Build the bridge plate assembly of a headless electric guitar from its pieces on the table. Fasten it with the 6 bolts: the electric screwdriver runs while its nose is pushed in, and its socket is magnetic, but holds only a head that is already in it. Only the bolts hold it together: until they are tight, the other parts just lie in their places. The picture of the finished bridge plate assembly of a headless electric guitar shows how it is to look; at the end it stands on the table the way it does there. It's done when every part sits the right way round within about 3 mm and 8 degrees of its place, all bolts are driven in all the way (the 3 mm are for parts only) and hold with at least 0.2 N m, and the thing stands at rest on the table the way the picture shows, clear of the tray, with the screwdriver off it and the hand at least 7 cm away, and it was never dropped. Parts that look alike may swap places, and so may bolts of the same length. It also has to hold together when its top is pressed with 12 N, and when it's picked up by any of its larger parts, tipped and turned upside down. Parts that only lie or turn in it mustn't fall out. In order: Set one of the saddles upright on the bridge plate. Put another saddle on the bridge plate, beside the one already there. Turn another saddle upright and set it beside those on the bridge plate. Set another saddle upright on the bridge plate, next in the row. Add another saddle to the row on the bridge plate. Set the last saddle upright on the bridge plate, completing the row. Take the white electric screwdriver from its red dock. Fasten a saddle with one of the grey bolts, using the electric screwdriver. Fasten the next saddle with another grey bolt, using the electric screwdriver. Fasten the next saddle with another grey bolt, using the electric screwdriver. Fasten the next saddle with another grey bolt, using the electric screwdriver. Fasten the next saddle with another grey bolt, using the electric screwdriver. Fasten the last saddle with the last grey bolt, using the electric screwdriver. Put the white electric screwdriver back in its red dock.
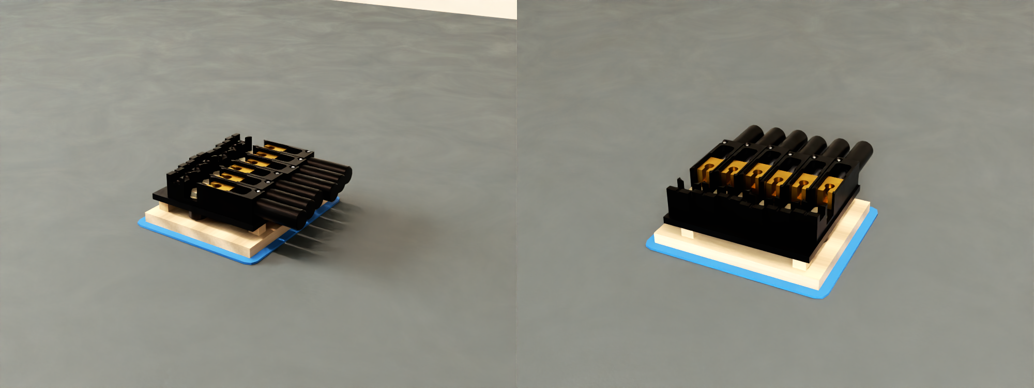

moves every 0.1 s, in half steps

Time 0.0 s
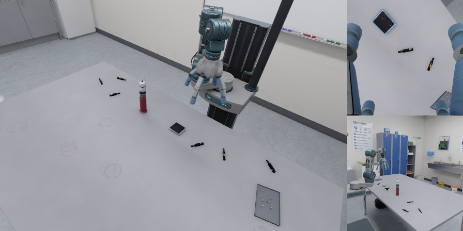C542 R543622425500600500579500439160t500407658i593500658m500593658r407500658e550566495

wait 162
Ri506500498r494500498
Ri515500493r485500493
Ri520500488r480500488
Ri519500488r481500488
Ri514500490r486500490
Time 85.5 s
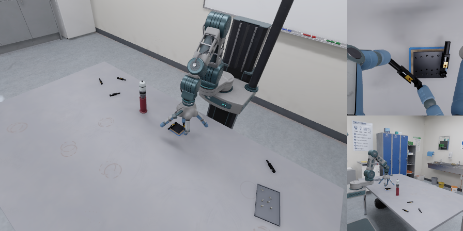C542 R527682430501600500501500600066t500457657i619500643m500543657r385500646e554567475

R456502527500576500500
R464502521499560501500
R470502518500550503500
R474502517501544501500e500500492
R478508512500534500500e505502480
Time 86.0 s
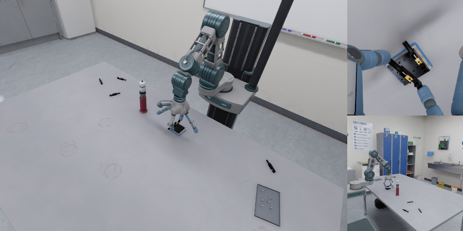C542 R517683436500600500555500583066t500457657i619500643m500543657r385500646e552567475

R486516509500522500500e505504474
R496512504501512501500
R499504501
hold
hold
hold
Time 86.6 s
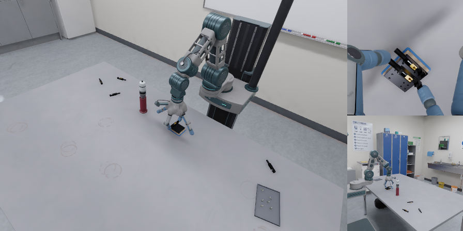C542 R515685437500600500564500577066t500457657i619500643m500543657r385500646e552568471

hold
hold
hold
hold
R500500500499500499500
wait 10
R500502500
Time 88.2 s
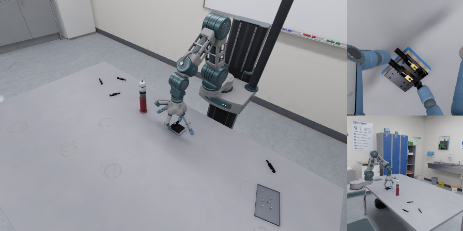C542 R515685437501600500564500577066t500457657i619500643m500543657r385500646e552568471

R501508501
R501512501e502504489
R500512500500502500500
R500510500
R497508503
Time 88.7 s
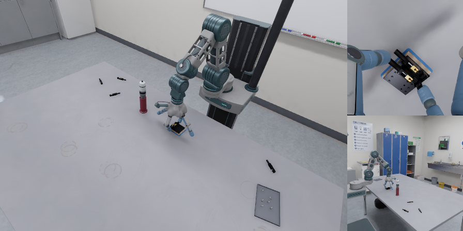C542 R515688437501600500565500576066t500457657i619500643m500543657r385500646e551569469

R496508504e501502490
R497506503
R500504500
R499504501
Re507502493
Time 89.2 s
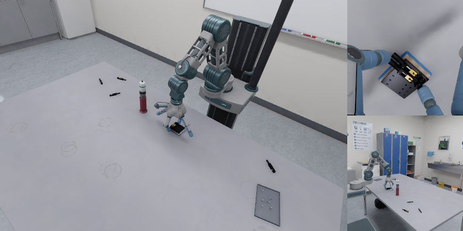C542 R515689437501600500565500576066t500457657i619500643m500543657r385500646e551569467

R500502500
R500502500
hold
R501502501
hold
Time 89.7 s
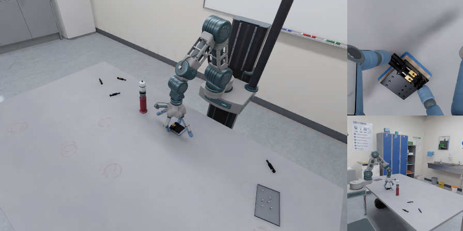C542 R515690438501600500565500576066t500458657i619500643m500543657r385500646e552570466

R500502500
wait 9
Rt500502500
Rt500501500m500498500
Rt500499500m500501500
Rt500497500m500503500
R500502500t500495500m500505500
Rt500493500i502500498m500507500r496500497
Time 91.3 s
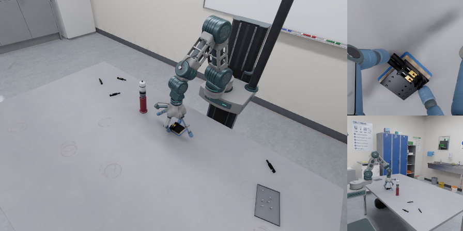C542 R515690438501600500565500576072t500454657i619500643m500546658r385500646e552570466

Ri504500497r493500495
Ri504500496r493500494
R500498500r495500495
R500484500t500499500i502500498r497500497
R500466500r498500498
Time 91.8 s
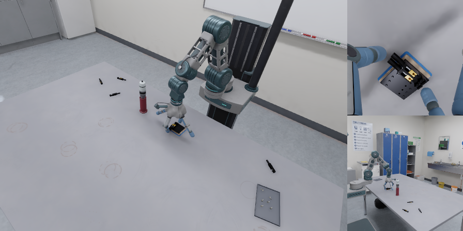C542 R515689438501600500565500576083t500449657i623500639m500551657r377500640e552569467

R500456500i501500499
R500456500i501500499
R500470500
hold
hold
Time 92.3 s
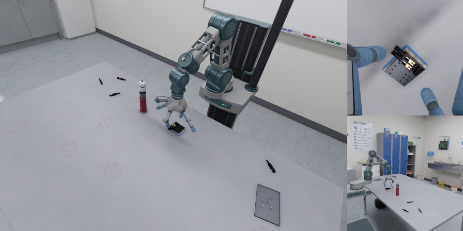C542 R515680438500600499565500576083t500449657i624500638m500551657r376500638e558567471

R500500500
hold
hold
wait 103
R504500498500494500500
R513498495500486500500
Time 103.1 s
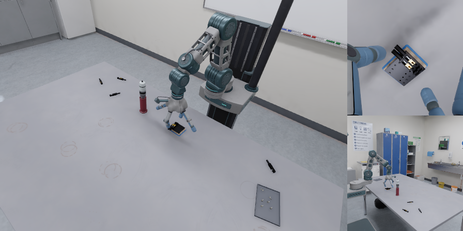C542 R516680437501600500562500578083t500449657i624500638m500551657r376500638e558567471

R529496489500470500500
R549494480500454500500
R563492473500442500500
R570492472500434500500
R571492473500430500500
